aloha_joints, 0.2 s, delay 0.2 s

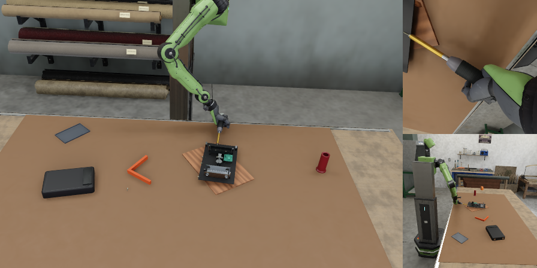R joints -50 31 95 -2 -140, 214 -365 807, 98 -8 -20, -19 14 -97, 0, tips 35 64 103, 20 38 68, 5 37 67, -9 34 61. Torso joints 837. Base. Camera 188 -2005 1953, -7 80 -60, 99 12 4
[-0.875, 0.548, 1.655, -0.039, -2.438, 0.00, 0.035, 0.064, 0.103, 0.020, 0.038, 0.068, 0.005, 0.037, 0.067, -0.009, 0.034, 0.061, 0.837, 0.000, 0.000, 0.000]

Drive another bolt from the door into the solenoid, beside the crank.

[-0.882, 0.554, 1.663, -0.045, -2.433, 0.00, 0.034, 0.065, 0.102, 0.020, 0.045, 0.058, 0.005, 0.046, 0.059, -0.010, 0.044, 0.052, 0.837, 0.000, 0.000, 0.000]
